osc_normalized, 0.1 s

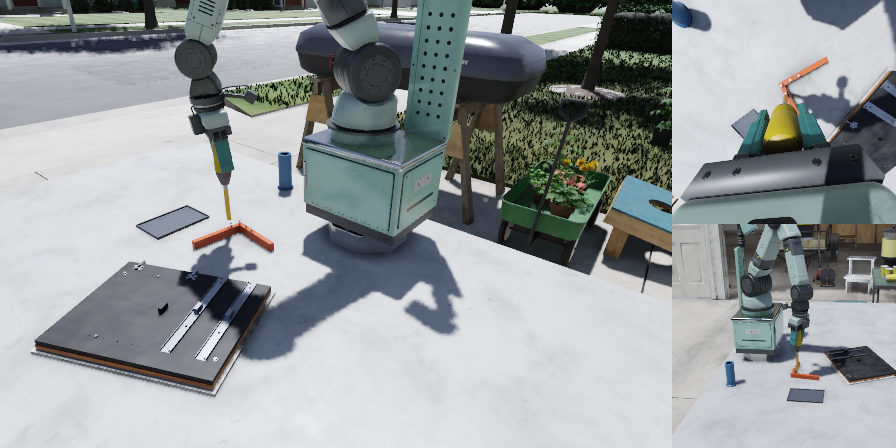R 222 -247 184, -13 6 -99, 43 90 0, 39. Camera 778 489 527, -70 -53 -48, -61 79 3

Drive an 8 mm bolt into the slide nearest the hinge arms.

[-0.005, 0.006, -0.005, 0.000, 0.000, 0.000, 0.37]
